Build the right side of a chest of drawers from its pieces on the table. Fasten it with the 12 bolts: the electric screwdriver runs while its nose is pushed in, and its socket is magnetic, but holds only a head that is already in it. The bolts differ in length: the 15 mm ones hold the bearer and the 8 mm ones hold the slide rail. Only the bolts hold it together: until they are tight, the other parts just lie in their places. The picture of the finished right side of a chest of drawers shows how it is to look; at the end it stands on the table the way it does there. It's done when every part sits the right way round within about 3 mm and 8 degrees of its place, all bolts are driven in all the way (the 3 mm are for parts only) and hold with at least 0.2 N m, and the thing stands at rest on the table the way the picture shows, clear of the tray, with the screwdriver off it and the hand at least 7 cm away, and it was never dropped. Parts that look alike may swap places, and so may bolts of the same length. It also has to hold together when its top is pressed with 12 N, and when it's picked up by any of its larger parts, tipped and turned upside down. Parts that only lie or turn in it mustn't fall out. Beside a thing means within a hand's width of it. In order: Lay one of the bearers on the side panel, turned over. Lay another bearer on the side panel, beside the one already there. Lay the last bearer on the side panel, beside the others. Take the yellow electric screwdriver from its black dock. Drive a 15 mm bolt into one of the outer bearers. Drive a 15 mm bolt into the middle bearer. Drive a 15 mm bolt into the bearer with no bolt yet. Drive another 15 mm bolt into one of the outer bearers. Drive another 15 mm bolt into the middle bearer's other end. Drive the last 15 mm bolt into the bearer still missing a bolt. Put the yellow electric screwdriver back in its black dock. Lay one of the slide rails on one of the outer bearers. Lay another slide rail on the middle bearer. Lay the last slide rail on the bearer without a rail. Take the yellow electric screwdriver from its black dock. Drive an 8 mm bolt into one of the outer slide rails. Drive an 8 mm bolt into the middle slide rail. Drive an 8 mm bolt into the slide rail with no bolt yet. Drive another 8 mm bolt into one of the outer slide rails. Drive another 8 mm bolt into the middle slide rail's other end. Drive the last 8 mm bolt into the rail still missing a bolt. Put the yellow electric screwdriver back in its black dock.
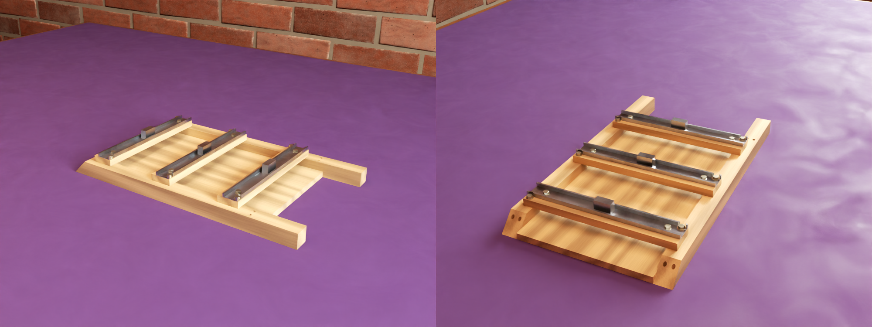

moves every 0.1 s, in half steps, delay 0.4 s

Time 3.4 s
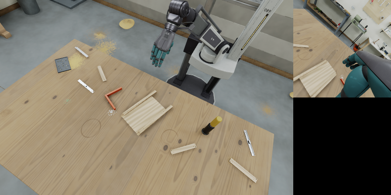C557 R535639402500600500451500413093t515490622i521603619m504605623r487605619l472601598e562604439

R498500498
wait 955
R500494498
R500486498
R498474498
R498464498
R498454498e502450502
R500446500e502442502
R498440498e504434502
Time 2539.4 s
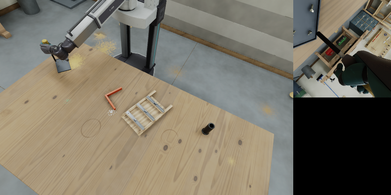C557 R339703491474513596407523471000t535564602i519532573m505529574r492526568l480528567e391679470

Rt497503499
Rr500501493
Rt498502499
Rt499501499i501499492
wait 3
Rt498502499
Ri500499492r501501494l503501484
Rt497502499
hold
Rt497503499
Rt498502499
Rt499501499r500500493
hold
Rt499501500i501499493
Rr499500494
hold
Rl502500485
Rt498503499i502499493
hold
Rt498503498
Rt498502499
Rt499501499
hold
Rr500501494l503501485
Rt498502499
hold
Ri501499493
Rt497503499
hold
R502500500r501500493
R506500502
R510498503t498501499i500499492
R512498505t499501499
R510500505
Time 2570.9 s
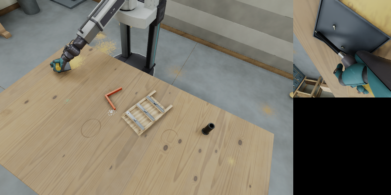C557 R342722453405498468503599485000t535564603i519531574m505529574r492526568l480528567e404685487

R498498502
Ri502499493
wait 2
Rl503501484
Rr499500494
hold
R498498502
Ri501499492
hold
Rl503501485
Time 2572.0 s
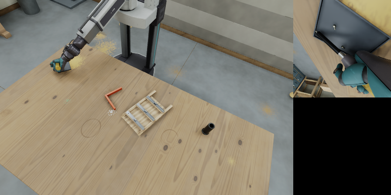C557 R342721453405498469503599484000t536564603i519531574m505529574r491526568l480528567e404685487

Rr500501494
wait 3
Rr501500494
R500492498l502501485
R504476492i500499492
R507460490
R506446492
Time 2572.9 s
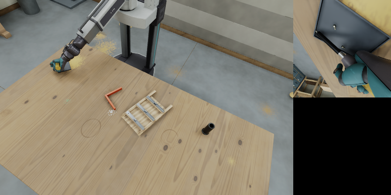C557 R342721453405498469503599484000t536564603i519531574m505529574r492526568l480528567e404684488

R504440494
R500442498
R500456500r500500493
R498476500
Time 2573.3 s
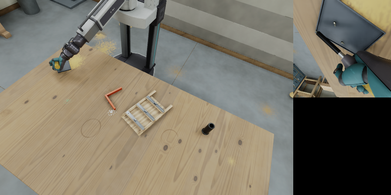C557 R343714452405498468503599484000t536564603i519531574m505529574r492526568l480528567e405678487

Ri501499492
hold
hold
R500500500r499500494
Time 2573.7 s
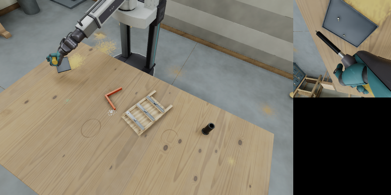C557 R343705451405498468503599484000t536564603i519531573m505529574r492526568l480528567e405670487

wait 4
Rr500501494
hold
hold
Ri502499492
hold
hold
Rr501500494l503501485
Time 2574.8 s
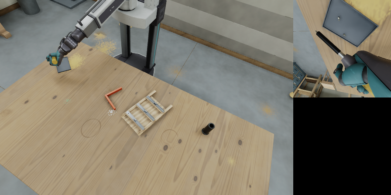C557 R343705451405498468503599484000t536564603i519532573m505529574r492526568l480528567e405671487

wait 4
Ri501500492
Rr500500493
hold
hold
hold
Rr499501494
hold
Ri500499492
Rl502500485
hold
hold
hold
Rr500500493
hold
hold
Ri501499493
hold
Rl503501485
Rt498503498
Rt499502499r501500494
hold
hold
Ri501498493
hold
hold
hold
Rr500500493
hold
hold
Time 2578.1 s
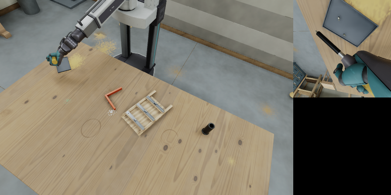C557 R343705451405498468503599484000t536564602i519531574m505529574r492526568l480528567e405670487

hold
Rr499501494
hold
hold
Rl502501485
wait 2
Ri501499492
Rr500500493
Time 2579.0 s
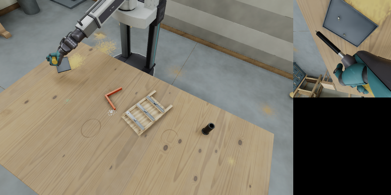C557 R343705451405498468503599484000t536564602i519531574m505529574r492526568l480528567e405670487

hold
hold
hold
hold
Rr501501494
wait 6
Rr500500493
hold
hold
Rr499500494
hold
hold
hold
hold
hold
Rl503501485
Rr500500494
hold
hold
hold
Rr501501493
Ri501500492
hold
hold
hold
hold
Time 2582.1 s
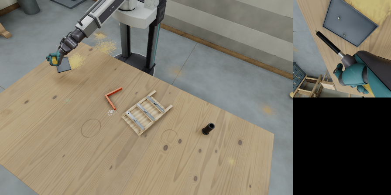C557 R343705451405498468503599484000t536564602i519532573m505529574r492526568l480528567e405671487

Rr500500494l502500485
hold
hold
hold
Rr499500493
Ri501499492
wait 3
Rl503501485
hold
Ri501499493r500501494
hold
hold
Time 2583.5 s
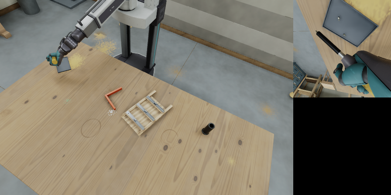C557 R343705451405498468503599484000t536564602i519532573m505529574r491526568l480528567e405670487

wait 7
Ri501498493r501500493l502501485
hold
hold
hold
hold
hold
Ri501499492r500500494
hold
hold
hold
hold
hold
Rr499501493
hold
hold
hold
hold
hold
hold
Rr500500494
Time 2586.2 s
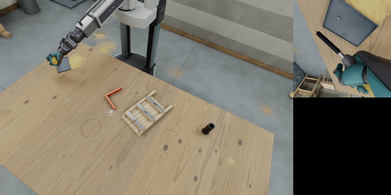C557 R343705451405498468503599484000t536564602i519531574m505529574r491526568l480528567e405670487

hold
hold
hold
hold
hold
hold
Rr501500493
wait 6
R508498494498498498500r500501494l503501485
R531494478494498494500
R554492463489496491500
R569488454487496487500
R577486447485494487500
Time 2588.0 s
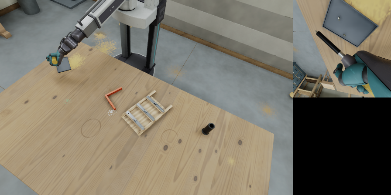C557 R343705451405498468503599484000t536564602i519531574m505529574r492526568l480528567e406670487

R583484443483494485500r499500493
R587486443481494485500
R589488441481494485500
R590490436483494485500l502501485
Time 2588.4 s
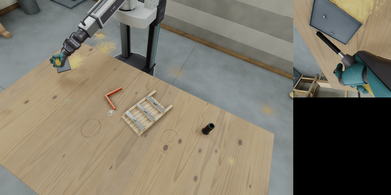C557 R355703443406501466510597476000t536564602i519531574m505529574r492526568l480528567e415667483

R594490434483492485500i501500492
R596490434481492485500
R592488434481492483500
R586488433481492483500
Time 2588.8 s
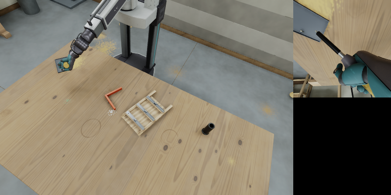C557 R374700431408505462520591464000t536564602i519531574m505529574r491526568l480528567e428664477

R582490433481494485500r500501494
R584490435481494485500
R584490435483492485500i500499492
R584490437483492485500
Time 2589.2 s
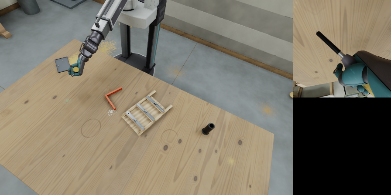C557 R394698417410509457531583454000t536564602i519532573m505529574r491526568l480528567e440662471

R584492439481492485500t498502499
R589492441481492485500
R592490438481492485500
R592486436483492483500t499501499r501500493
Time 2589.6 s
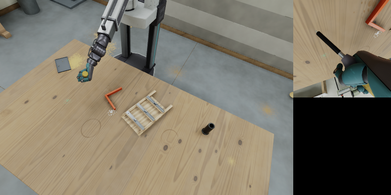C557 R412697403413512452541573445000t536564602i519532573m505529574r491526568l480528567e451662463

R594486434481492483500
R590488436481494485500
R588492439483494485500i501499493
R587492441483492485500
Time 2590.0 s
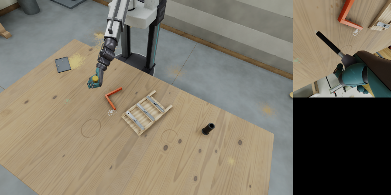C557 R431695390417513446550560438000t536564602i519532573m505529574r491526568l480528567e464662455

R589492443481492485500
R591494442481492485500r500500493
R589496443483492485500t498502500
R581498445485494487500
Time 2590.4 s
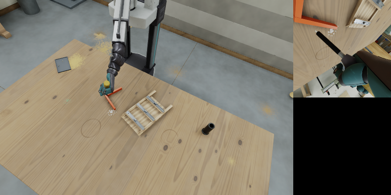C557 R451693377421515441558546433000t536564602i519532573m505529574r492526568l480528567e476664446

R567502454485494489500
R552512465490496493500r499500494
R529524480494496494500
R511528489i501499493
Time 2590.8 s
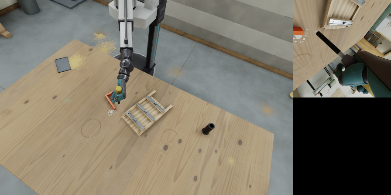C557 R470691364425514436565531431000t536564602i519532573m505529574r492526568l480528567e489667438

R502518498
hold
hold
hold
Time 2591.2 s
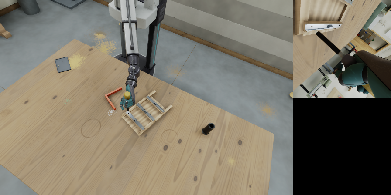C557 R480695358427513433568523430000t536564603i519532573m505529574r491526568l480528567e494673433

hold
Rr500501494
hold
hold
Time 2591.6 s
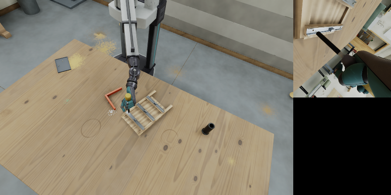C557 R480697358427513433568523431000t536564603i519532574m505529574r491526568l480528567e494673433

hold
hold
hold
Ri502498493
Rr501501493
hold
hold
Ri501499492
Rr500500493
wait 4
Rr499500493
hold
Ri500499492l503501485
hold
hold
hold
Rt499502499
Ri501499492l502501485
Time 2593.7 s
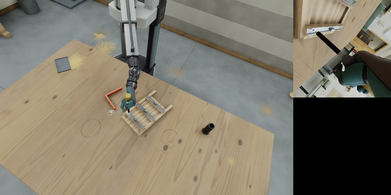C557 R480697358427513433568523431000t536564603i519531574m505529574r491526568l480528567e494673433

hold
Rr500501494
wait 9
Rr501500493
hold
hold
hold
hold
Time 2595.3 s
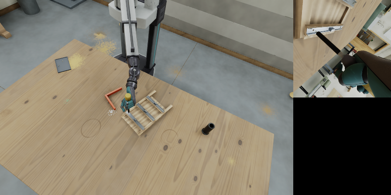C557 R480697358427513433568523431000t536564603i519531574m505529574r492526568l480528567e494673433

Rr500500493
hold
hold
hold
Ri502499492
Rr499501493
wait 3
Ri501499492
hold
hold
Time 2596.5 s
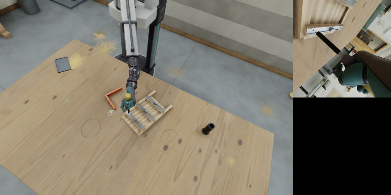C557 R480697358427513433568523431000t536564603i520531574m505529574r491526568l480528567e494673433

hold
Ri500500492
Rr500500494
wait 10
Ri501499493r501501493
hold
hold
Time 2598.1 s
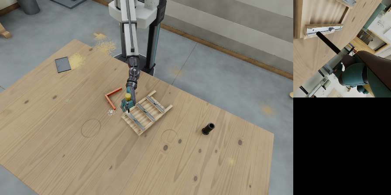C557 R480697358427513433568523431000t536564603i519532573m505529574r491526568l480528567e494673433

Rl503501485
hold
Rr500500493
hold
Rr499500493
hold
hold
Rl502500485
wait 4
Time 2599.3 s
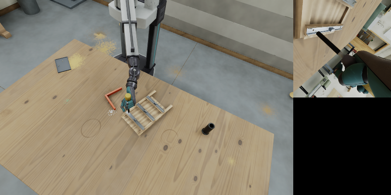C557 R480697358427513433568523431000t536564603i519532573m505529574r491526568l480527567e494673433

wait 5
Rr500501494l503501485
hold
hold
hold
hold
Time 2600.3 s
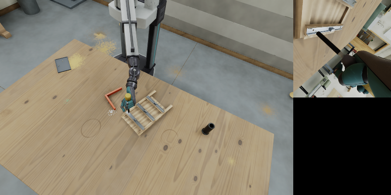C557 R480697358427513433568523431000t536564603i519532573m505529574r492526568l480528567e494673433

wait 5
Ri501498493l502501485
hold
Rr500500493
hold
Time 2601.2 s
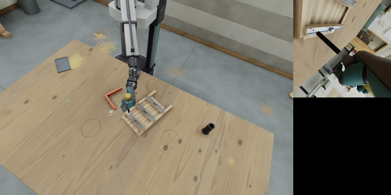C557 R480697358427513433568523431000t536564603i519531574m505529574r492526568l480528567e494673433

hold
hold
hold
hold
Ri501499492
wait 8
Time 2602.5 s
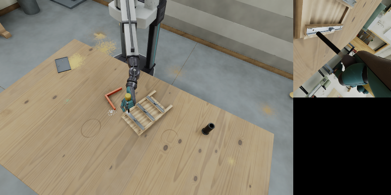C557 R480697358427513433568523431000t536564603i519531574m505529574r492526568l480528567e494673433

hold
hold
hold
hold
Ri501500493
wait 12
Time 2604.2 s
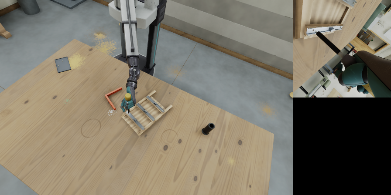C557 R480697358427513433568523431000t536564603i519532574m505529574r492526568l480528567e494673433

hold
Ri500499492
hold
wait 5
Ri501499493
